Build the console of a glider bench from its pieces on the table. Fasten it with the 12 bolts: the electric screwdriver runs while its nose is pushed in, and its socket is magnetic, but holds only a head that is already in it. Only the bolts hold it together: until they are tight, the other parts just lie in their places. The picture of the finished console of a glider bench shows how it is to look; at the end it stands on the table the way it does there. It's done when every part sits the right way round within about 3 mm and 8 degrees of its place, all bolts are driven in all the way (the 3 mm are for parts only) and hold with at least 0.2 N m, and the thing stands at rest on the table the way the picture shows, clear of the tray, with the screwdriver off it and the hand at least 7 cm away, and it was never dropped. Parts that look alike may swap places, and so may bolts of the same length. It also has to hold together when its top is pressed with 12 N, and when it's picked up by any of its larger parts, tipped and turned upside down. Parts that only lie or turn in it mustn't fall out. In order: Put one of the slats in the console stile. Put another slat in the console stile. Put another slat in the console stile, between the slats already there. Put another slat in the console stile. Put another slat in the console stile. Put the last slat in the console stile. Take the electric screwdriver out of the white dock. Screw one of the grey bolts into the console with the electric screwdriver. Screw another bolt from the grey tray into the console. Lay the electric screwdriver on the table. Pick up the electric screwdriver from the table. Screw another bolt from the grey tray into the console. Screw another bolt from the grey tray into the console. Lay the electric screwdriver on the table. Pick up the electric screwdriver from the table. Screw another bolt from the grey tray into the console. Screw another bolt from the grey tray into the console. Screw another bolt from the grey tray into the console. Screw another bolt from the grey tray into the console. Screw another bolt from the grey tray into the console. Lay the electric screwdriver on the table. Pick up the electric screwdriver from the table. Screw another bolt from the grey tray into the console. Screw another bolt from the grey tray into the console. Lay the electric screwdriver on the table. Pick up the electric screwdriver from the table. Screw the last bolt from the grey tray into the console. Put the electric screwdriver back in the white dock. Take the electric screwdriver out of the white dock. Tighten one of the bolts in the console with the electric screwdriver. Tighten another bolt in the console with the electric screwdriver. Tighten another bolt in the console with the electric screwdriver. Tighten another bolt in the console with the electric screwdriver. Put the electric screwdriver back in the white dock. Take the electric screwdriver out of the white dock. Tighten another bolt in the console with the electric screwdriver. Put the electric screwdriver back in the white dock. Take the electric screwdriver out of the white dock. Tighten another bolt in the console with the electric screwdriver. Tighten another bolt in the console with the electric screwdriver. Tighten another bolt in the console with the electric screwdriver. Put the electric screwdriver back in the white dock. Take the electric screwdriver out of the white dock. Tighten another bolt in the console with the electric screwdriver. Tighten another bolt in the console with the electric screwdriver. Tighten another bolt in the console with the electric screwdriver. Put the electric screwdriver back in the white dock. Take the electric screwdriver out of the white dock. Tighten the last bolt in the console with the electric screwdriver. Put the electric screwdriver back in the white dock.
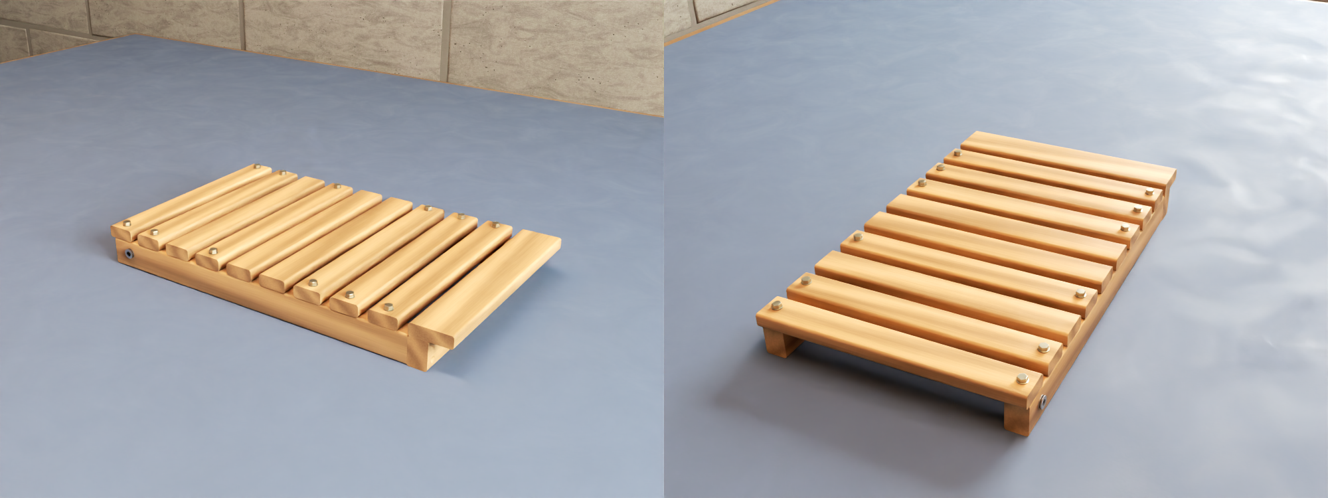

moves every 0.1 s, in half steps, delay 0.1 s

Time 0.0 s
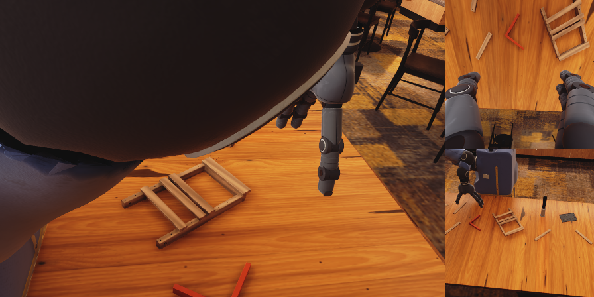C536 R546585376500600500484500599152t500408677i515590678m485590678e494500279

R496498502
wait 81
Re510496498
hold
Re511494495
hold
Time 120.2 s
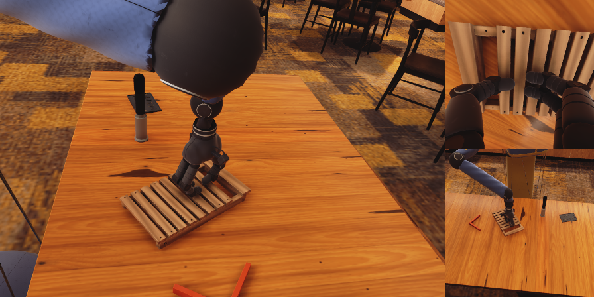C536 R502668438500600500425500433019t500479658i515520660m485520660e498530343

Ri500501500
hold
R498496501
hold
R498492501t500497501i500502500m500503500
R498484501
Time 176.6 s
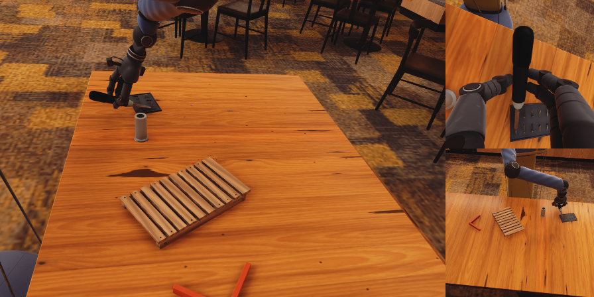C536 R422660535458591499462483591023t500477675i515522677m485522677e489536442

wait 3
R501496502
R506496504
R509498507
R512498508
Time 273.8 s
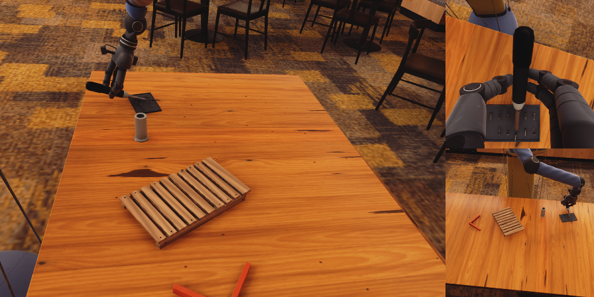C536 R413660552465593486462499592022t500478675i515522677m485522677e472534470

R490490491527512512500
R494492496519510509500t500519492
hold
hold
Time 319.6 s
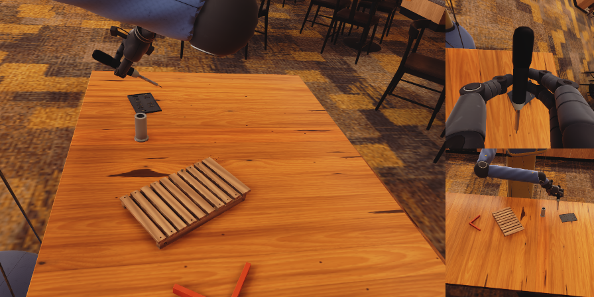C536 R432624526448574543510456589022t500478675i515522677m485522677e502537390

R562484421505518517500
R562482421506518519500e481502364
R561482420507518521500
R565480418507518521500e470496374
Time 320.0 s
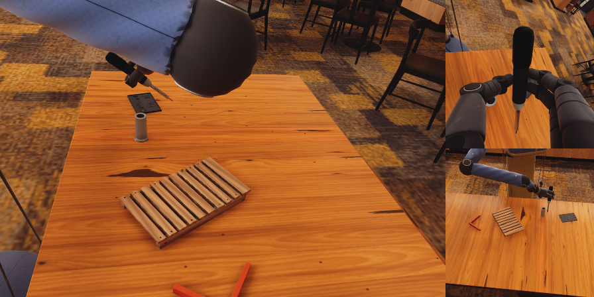C536 R446621509446565553529455584022t500478675i515522677m485522677e499538360

R565482418507518521500
R565482418505516522500
R564484416506516524500e464490400
R562480417506516524500
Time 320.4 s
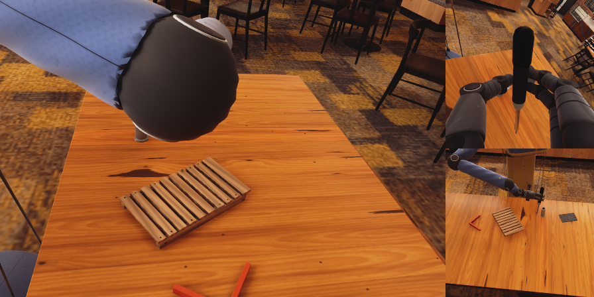C536 R462616488444551565549458576022t500478675i515522677m485522677e490536329

R560482416506514524500
R562484417506512524500
R563484419506512525500e464488437
R563484419506512525500
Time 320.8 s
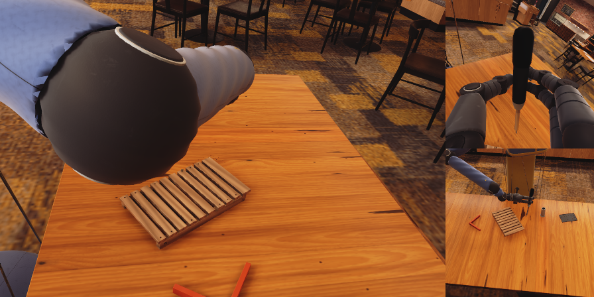C536 R475613472443540572562464570022t500478675i515522677m485522677e483535315

R563486419506512525500
R563490419505510526500
R565494418505508526500m500486496
R565504418505508526500e482506479
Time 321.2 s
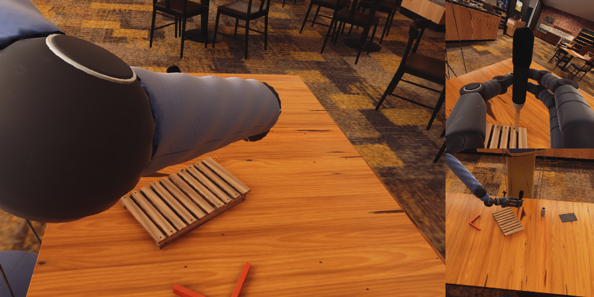C536 R492610451443524578575476562022t500478675i515522677m485522677e475533301

R563512419505508528500
R561520420507506527500m500486495
R560528422506506525500
R556534428505504526500
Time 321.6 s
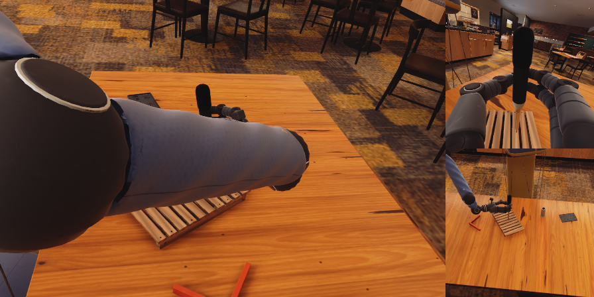C536 R506615432444509582582490557021t500478675i515522677m485522677e472537299

R548540434506504524500
R537540449503502518500
R518536475
R504524498501500502500
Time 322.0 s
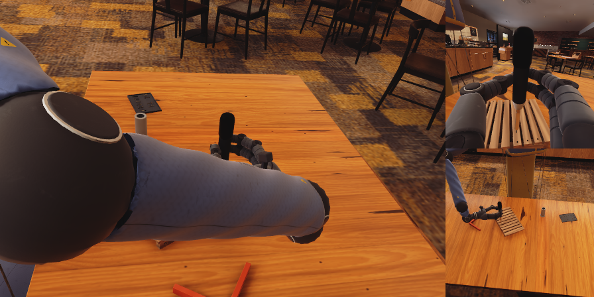C536 R515623421444499583583499556021t500478675i515522677m485522677e473543303

R495512504
R495500504500500500500
hold
hold
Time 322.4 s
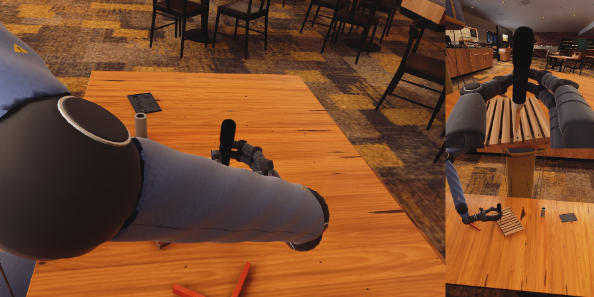C536 R515625421445498583583500555021t500478675i515522677m485522677e473545304

hold
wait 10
Rm500485495
hold
hold
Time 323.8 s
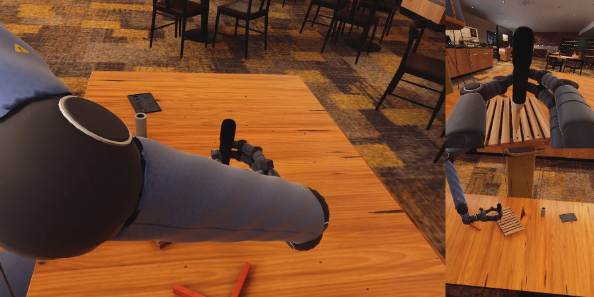C536 R515625421445499583583500555021t500478675i515522677m485522677e473545305

hold
hold
hold
hold
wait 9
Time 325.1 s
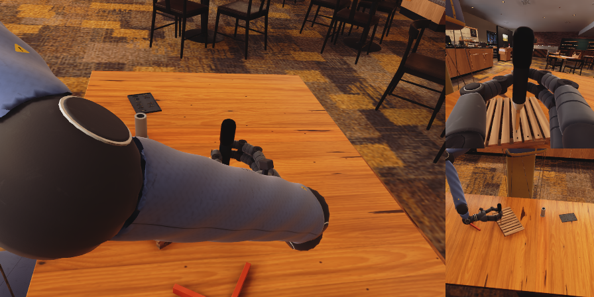C536 R515625421445499583583500555021t500478675i515522677m485522677e473545305

hold
Rt500519492
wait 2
R500500500
R506506498
R506508498
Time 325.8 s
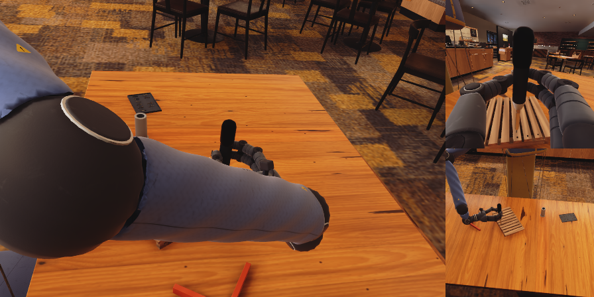C536 R516626421445498583583500555021t500478675i515522677m485522677e474545306

R502510499
hold
hold
R496496500
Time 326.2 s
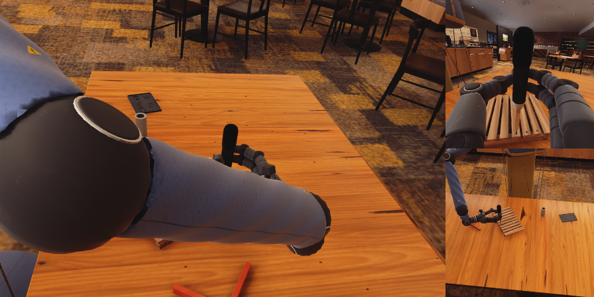C536 R517628421445498583583500555021t500478675i515522677m485522677e474546307

hold
hold
hold
hold
R498500501
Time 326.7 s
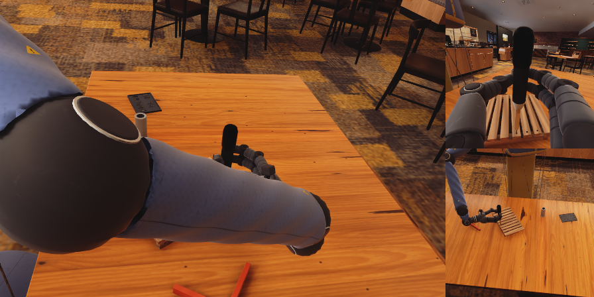C536 R517628421445499583583500555021t500478675i515522677m485522677e474546307

R498502501
R496502502
R496502502
hold
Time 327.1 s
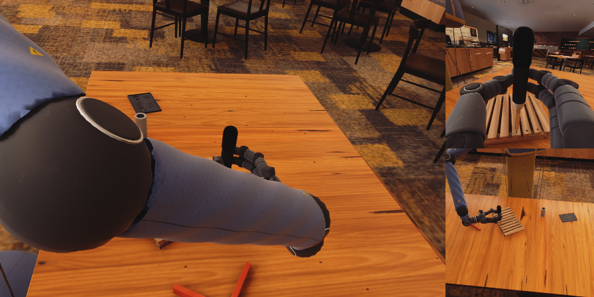C536 R517630421445499583583500555021t500478675i515522677m485522677e475546308

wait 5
R496498502
R496502500
R496504500m500485494
R496506500
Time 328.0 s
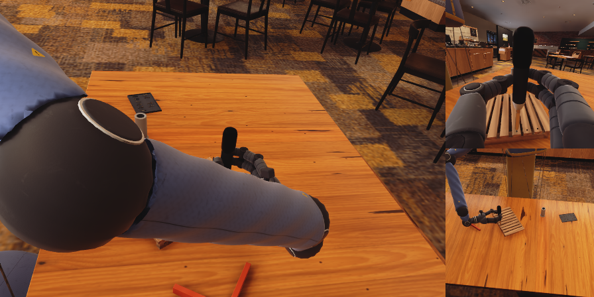C536 R517631421445499583583500555021t500478675i515522677m485522677e475547308

R494504501
hold
hold
hold
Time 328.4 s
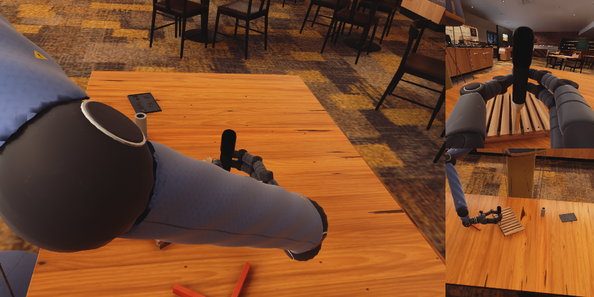C536 R516632421445498583583500555021t500478675i515522677m485522677e475547308

hold
hold
R498496501
R503496503
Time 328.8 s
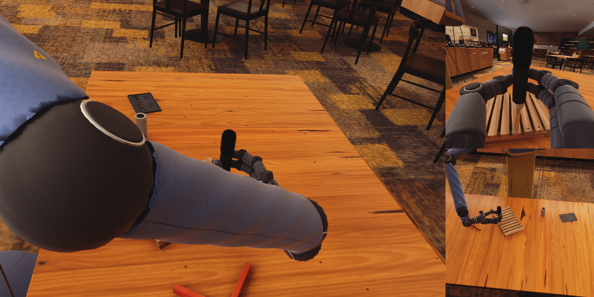C536 R516632420445499583583500555021t500478675i515522677m485522677e475547308

R506494504
hold
Rm500485495
R489494494
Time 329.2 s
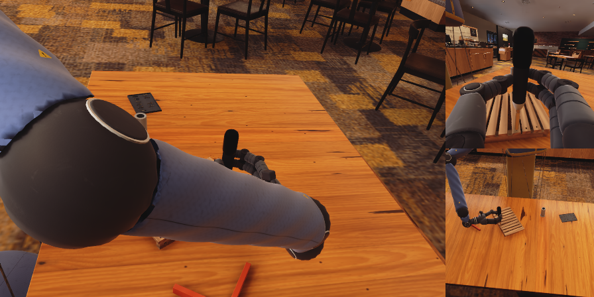C536 R518632421445498583583500555021t500478675i515522677m485522677e475547309

R483494490
R486496493
R496494500
R506494508
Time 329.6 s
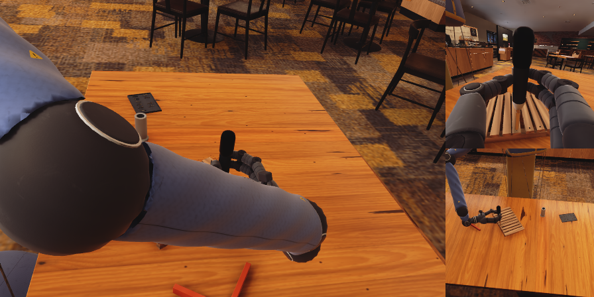C536 R516632419445499583583500555021t500478675i515522677m485522677e474547307

R511494515
hold
hold
R489496494
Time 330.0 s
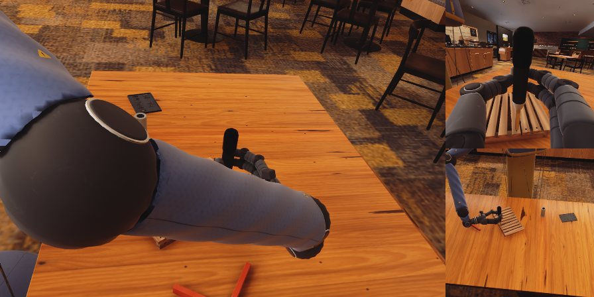C536 R518632421445499583583500555021t500478675i515522677m485522677e475547309

R483494490
R486494493
hold
R504496509
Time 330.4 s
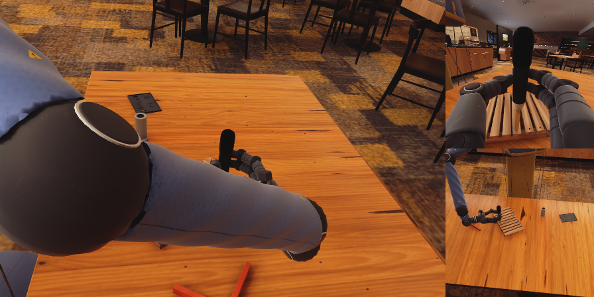C536 R515631420445499583583500555021t500478675i515522677m485522677e474547307

R510496513
R507494510
hold
R489494494
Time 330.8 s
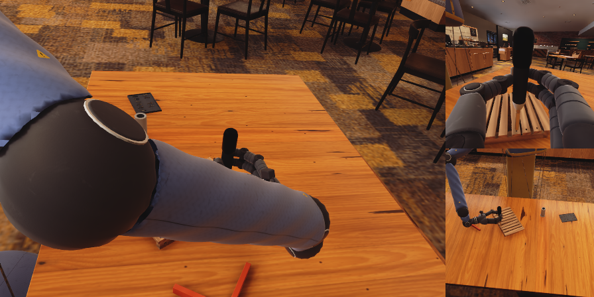C536 R517631422445499583583500555021t500478675i515522677m485522677e475547309

R482494488
R486496493
hold
R502494504
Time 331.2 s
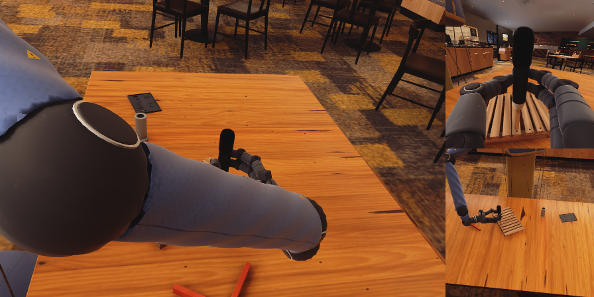C536 R515631420445499583583500555021t500478675i515522677m485522677e474547307

R507494506
hold
hold
hold
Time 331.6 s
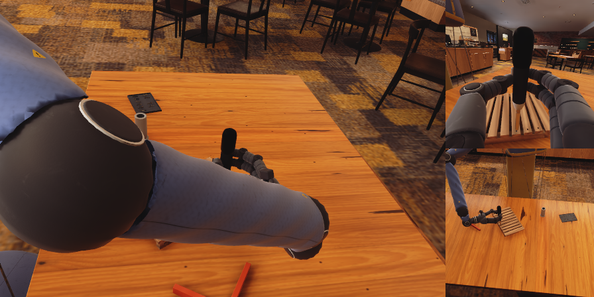C536 R517631421445499583583500555021t500478675i515522677m485522677e475547308

hold
Re511526532
hold
R496496502
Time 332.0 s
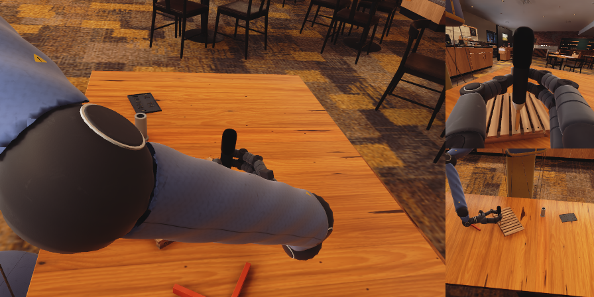C536 R516631421445499583583500555021t500478675i515522677m485522677e475548309

R496502502500500500500
R494508502
R496508502
R496508502
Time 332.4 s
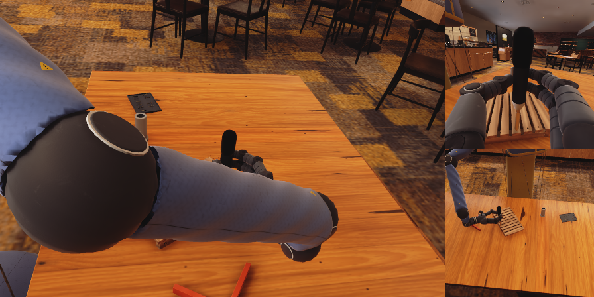C536 R517633421445498584584500555021t500478675i515522677m485522677e476551312

hold
hold
hold
hold
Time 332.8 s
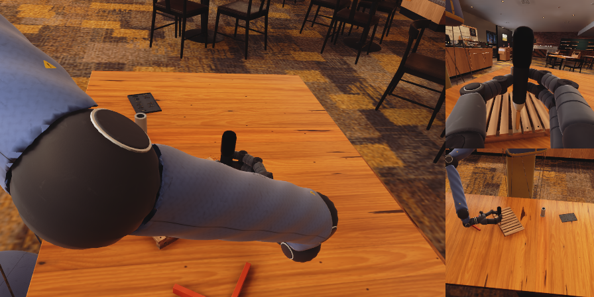C536 R517633421445498583584499555021t500478675i515522677m485522677e476551312

hold
hold
hold
hold
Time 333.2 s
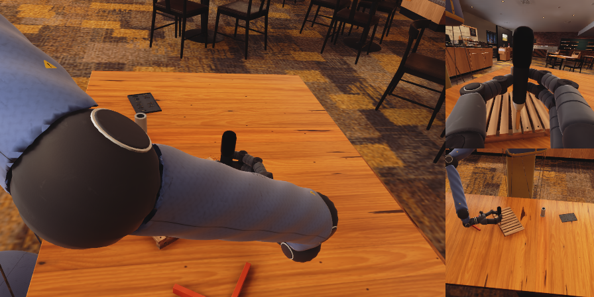C536 R517633421445498583583499555021t500478675i515522677m485522677e476551312

hold
hold
hold
hold
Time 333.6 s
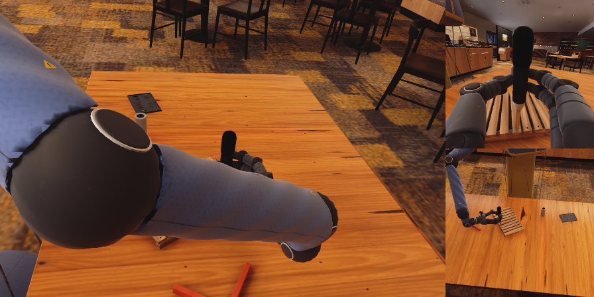C536 R517633421445498583583499555021t500478675i515522677m485522677e476551312

hold
hold
hold
hold
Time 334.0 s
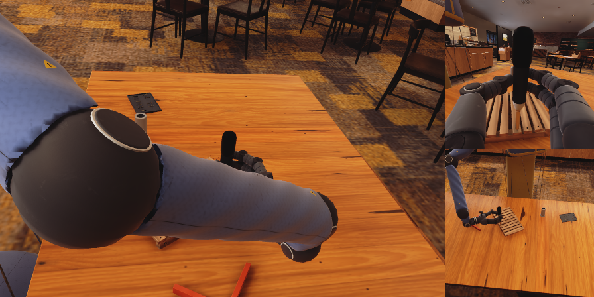C536 R517633421445498583583499555021t500478675i515522677m485522677e476551312

hold
Rm500484494
R495498498
R497496497
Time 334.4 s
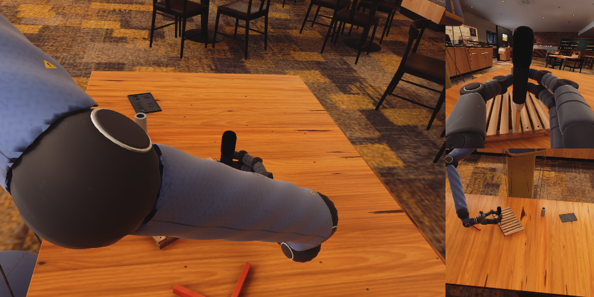C536 R517633421445498583583499555021t500478675i515522677m485522677e476551312

R497494499
R496494500
hold
hold
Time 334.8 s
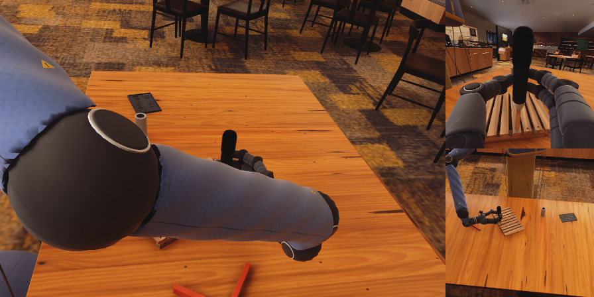C536 R517632421445498583584500555021t500478675i515522677m485522677e476551311

hold
hold
R496498502
Rt500518492
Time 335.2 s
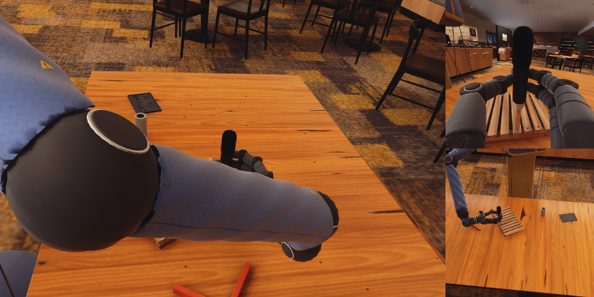C536 R517632420445498584584499555021t500478675i515522677m485522677e475551311

R499496503
R503496503
R506494504
R503494503
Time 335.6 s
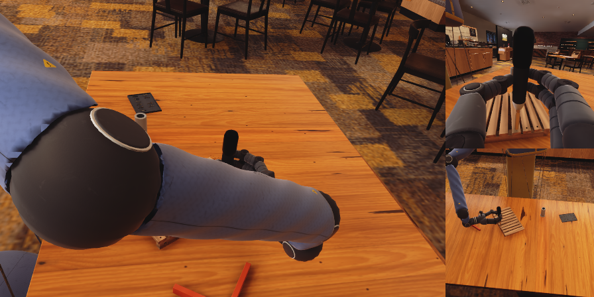C536 R518632421445498584584500555021t500478675i515522677m485522677e476551312

R496494500
R483494492
R480492489
R486494493
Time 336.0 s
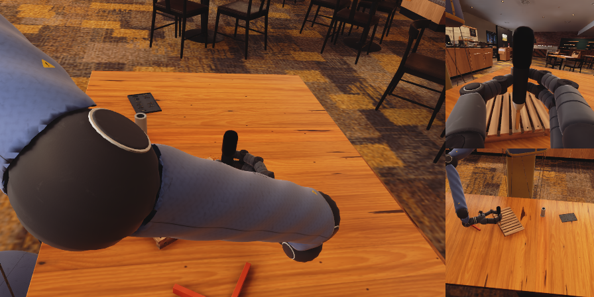C536 R517632420445498584584500555021t500478675i515522677m485522677e475551311

R497496503
R508496514
R512494517
hold
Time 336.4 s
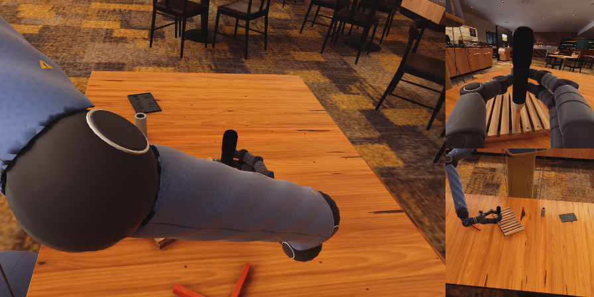C536 R518632421445498584584500555021t500478675i515522677m485522677e476551312

R496494500
R483494490
R479494487
hold
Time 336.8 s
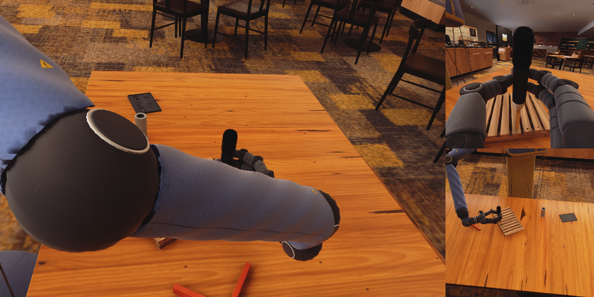C536 R516631420445498584584500555021t500478675i515522677m485522677e475551311

R497496503
R508496514
R510496518
R505494511
